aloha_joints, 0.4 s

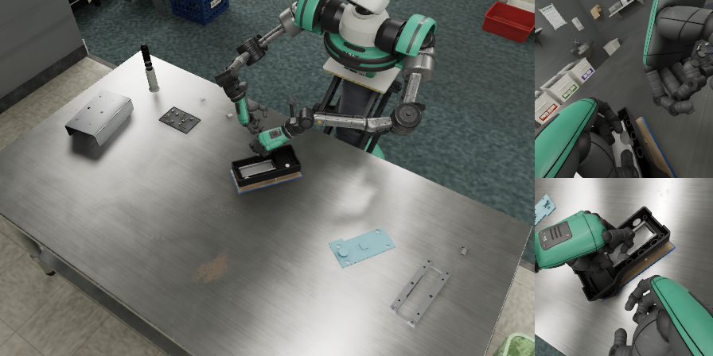R joints 47 40 -25 94 83 -97 51, 483 -152 137, -59 60 -54, 74 13 -66, 15, tips 17 26 106, 17 69 108, 6 43 74, -10 40 66, -22 39 60. L joints 75 21 -75 86 53 -45 28, 584 -99 97, 8 -24 -97, -74 63 -22, 14, tips 17 -26 106, 17 -67 108, 6 -43 74, -10 -40 66, -21 -39 60. Torso joints 209. Base. Camera 1529 556 1349, -53 -35 -77, -55 83 -1
[1.311, 0.367, -1.314, 1.496, 0.926, -0.787, 0.485, 0.14, 0.017, -0.026, 0.106, 0.017, -0.067, 0.108, 0.006, -0.043, 0.074, -0.010, -0.040, 0.066, -0.021, -0.039, 0.060, 0.824, 0.695, -0.438, 1.643, 1.444, -1.696, 0.885, 0.16, 0.017, 0.026, 0.106, 0.017, 0.069, 0.108, 0.006, 0.043, 0.074, -0.010, 0.040, 0.066, -0.022, 0.039, 0.060, 0.209, 0.000, 0.000, 0.000]

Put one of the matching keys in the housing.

[1.272, 0.375, -1.324, 1.486, 0.908, -0.733, 0.463, 0.15, 0.017, -0.026, 0.106, 0.017, -0.068, 0.108, 0.006, -0.043, 0.074, -0.010, -0.040, 0.066, -0.021, -0.039, 0.060, 0.824, 0.695, -0.438, 1.643, 1.444, -1.696, 0.885, 0.16, 0.017, 0.025, 0.106, 0.017, 0.069, 0.107, 0.006, 0.043, 0.074, -0.010, 0.040, 0.066, -0.022, 0.040, 0.059, 0.209, 0.000, 0.000, 0.000]
